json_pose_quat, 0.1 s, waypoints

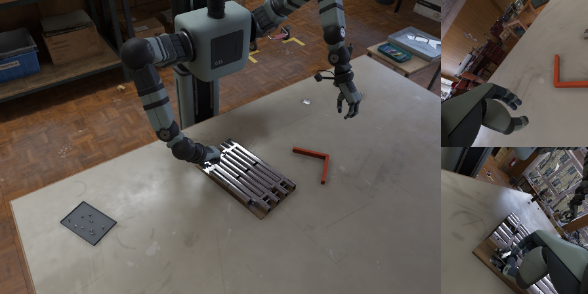R 407 -253 34, -1 8 -100, -13 99 8, 0, tips 15 29 90, 16 45 92, 5 38 52, -9 36 47. L 537 232 142, -1 0 -100, -100 -1 1, 22, tips 12 -22 104, 19 -56 106, 5 -57 105, -8 -34 55. Base. Camera 1092 -671 939, -58 39 -71, 55 84 1
{"right": {"position": [0.407, -0.253, 0.034], "rotation": [0.003, 0.063, -0.997, -0.042], "gripper": 0.000, "thumb": [0.015, 0.029, 0.090], "index": [0.016, 0.045, 0.092], "middle": [0.005, 0.038, 0.052], "ring": [-0.009, 0.036, 0.047]}, "left": {"position": [0.537, 0.232, 0.142], "rotation": [0.003, 0.709, -0.705, -0.002], "gripper": 0.022, "thumb": [0.012, -0.022, 0.104], "index": [0.019, -0.056, 0.106], "middle": [0.005, -0.057, 0.105], "ring": [-0.008, -0.034, 0.055]}, "base": [0.000, 0.000, 0.000]}

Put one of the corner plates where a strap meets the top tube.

{"right": {"position": [0.407, -0.252, 0.029], "rotation": [0.006, 0.057, -0.997, -0.043], "thumb": [0.015, 0.035, 0.087], "index": [0.017, 0.040, 0.088]}, "left": {"rotation": [0.002, 0.712, -0.702, 0.003]}}
